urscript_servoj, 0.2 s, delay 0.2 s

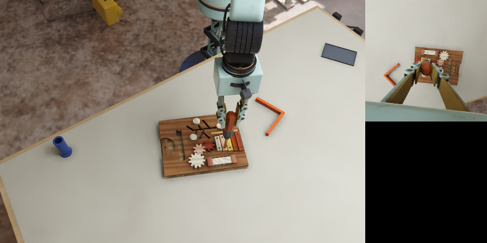R joints 38 50 99 2 27 -12, 681 -501 224, 6 -3 -100, -46 -89 0, 33. Torso joints 295. Base. Camera 1098 -937 1103, -47 29 -83, 54 84 -1
servoj([0.6612, 0.8753, 1.7362, 0.0270, 0.4788, -0.2110])
rq_move(207)
set_torso([0.295])
set_base([0.000, 0.000, 0.0000])

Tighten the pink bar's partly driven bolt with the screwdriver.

servoj([0.6603, 0.8793, 1.7352, 0.0224, 0.4767, -0.2071])
rq_move(255)
